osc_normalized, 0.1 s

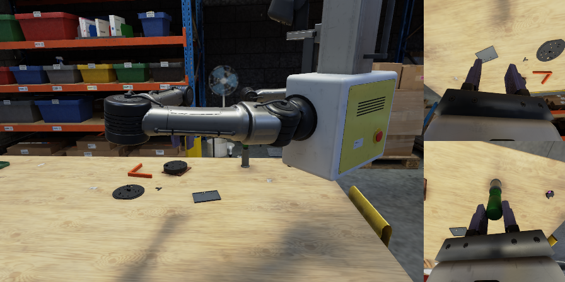R 567 -153 218, 16 -6 -98, -34 -94 0, 30. L 380 329 282, 0 0 -100, 87 50 0, 46. Base. Camera -418 776 583, 77 -56 -31, -59 -81 -3

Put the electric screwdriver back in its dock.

[0.001, -0.003, -0.002, -0.007, -0.004, 0.000, -0.03, 0.000, 0.000, 0.000, 0.000, 0.000, 0.000, 0.01, 0.000, 0.000, 0.000]
